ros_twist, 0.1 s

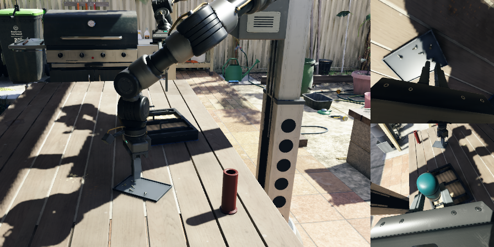R 381 -79 300, -5 77 -64, 100 7 0, 36. L 484 486 31, 0 0 -100, 33 -94 0, 12. Base. Camera 407 1458 543, -7 -94 -34, -100 7 2

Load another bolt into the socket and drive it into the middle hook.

right_twist: {linear: {x: 0.000, y: 0.000, z: 0.000}, angular: {x: 0.00, y: 0.00, z: 0.00}}
right_gripper: {position: 0.026}
left_twist: {linear: {x: 0.001, y: -0.003, z: -0.036}, angular: {x: 0.00, y: 0.00, z: 0.00}}
left_gripper: {position: 0.012}
cmd_vel: {linear: {x: 0.000, y: 0.000}, angular: {z: 0.00}}
